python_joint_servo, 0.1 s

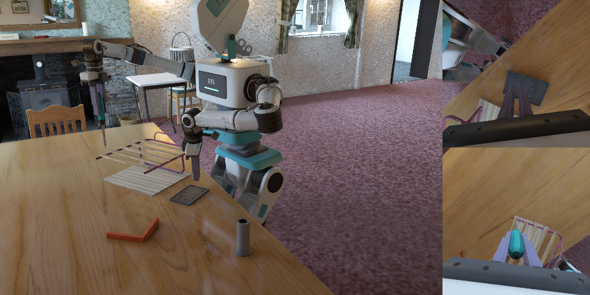R joints 112 26 -97 61 -74 102 -84, 565 -205 1074, 0 0 -100, -87 -50 0, 28. L joints 84 51 -95 122 -89 78 28, 339 152 841, -12 -15 -98, 66 73 -19, 10. Torso joints 332. Base. Camera 1086 1335 1477, -56 -76 -35, -80 60 -2
right.servo_j([1.960, 0.456, -1.689, 1.067, -1.287, 1.789, -1.471])
right.gripper.move(0.028)
left.servo_j([1.461, 0.889, -1.660, 2.134, -1.556, 1.354, 0.496])
left.gripper.move(0.010)
torso.move(0.332)
base.move(0.000, 0.000, 0.000)

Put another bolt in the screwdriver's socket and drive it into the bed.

right.servo_j([1.938, 0.455, -1.699, 1.005, -1.314, 1.776, -1.538])
right.gripper.move(0.000)
left.servo_j([1.489, 0.770, -1.717, 2.104, -1.599, 1.472, 0.717])
